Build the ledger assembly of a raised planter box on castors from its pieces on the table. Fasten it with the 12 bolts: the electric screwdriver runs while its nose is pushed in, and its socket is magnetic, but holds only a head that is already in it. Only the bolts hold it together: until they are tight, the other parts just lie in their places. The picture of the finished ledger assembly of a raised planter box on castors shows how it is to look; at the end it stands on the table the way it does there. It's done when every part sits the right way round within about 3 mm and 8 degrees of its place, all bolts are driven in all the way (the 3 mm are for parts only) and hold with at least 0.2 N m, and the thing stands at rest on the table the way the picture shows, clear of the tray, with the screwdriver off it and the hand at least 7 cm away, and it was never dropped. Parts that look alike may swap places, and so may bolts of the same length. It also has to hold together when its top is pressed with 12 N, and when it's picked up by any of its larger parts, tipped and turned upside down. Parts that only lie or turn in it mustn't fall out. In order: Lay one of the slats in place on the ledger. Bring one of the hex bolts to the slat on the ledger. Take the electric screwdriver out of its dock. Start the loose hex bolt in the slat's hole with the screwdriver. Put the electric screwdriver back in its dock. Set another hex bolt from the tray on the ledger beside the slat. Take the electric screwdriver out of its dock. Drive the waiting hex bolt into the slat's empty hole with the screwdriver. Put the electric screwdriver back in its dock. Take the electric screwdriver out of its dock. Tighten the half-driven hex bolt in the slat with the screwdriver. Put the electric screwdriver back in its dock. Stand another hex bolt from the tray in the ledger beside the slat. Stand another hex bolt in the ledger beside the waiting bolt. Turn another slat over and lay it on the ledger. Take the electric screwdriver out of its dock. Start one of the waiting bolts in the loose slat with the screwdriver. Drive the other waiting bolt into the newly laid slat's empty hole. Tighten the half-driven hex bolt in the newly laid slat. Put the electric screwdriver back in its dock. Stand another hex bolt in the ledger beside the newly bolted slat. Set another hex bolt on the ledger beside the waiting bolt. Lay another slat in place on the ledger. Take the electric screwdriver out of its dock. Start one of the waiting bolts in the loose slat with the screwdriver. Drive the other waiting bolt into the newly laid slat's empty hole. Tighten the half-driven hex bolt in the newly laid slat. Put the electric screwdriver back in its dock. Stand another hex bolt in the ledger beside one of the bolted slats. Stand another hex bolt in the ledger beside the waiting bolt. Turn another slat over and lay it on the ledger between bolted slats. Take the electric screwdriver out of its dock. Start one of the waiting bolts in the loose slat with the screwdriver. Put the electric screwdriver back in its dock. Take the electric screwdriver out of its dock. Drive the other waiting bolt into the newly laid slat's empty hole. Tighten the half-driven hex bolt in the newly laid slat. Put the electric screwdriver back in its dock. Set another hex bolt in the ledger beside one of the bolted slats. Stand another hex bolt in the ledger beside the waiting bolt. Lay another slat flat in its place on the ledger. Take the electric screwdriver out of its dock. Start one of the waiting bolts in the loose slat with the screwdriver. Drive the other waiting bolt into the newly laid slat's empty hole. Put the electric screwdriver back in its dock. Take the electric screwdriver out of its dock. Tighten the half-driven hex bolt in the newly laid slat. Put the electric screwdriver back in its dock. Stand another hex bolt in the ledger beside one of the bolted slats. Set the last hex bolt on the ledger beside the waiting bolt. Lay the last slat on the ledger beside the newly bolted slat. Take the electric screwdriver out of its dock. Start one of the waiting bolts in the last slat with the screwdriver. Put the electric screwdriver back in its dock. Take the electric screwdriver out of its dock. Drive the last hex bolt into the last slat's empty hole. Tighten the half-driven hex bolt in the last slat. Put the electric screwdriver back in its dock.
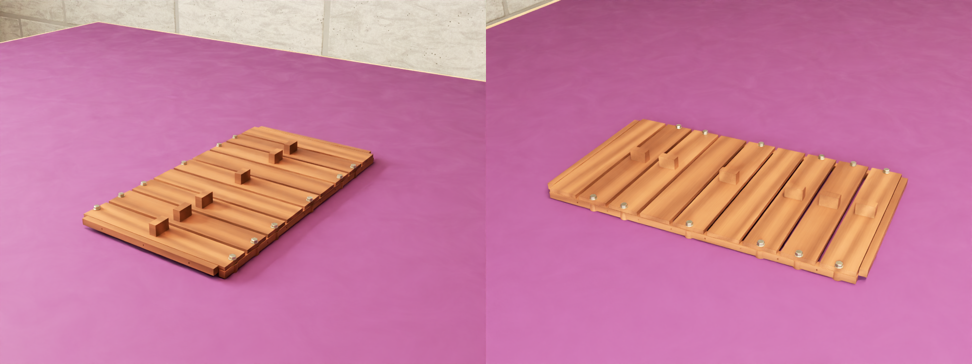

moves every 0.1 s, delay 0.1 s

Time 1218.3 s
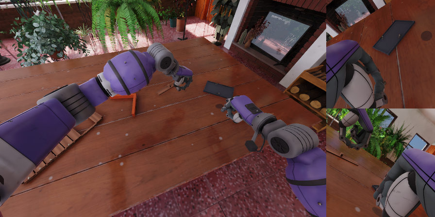C550 R564595335485584552475446580000t521544581i517548625m507544575r490540566e604582221 L526594366505600504421507438000t518459606i519447608m507455563r490457556e446558309 E513550

B478540522
B478540522
B477540522
B478539522
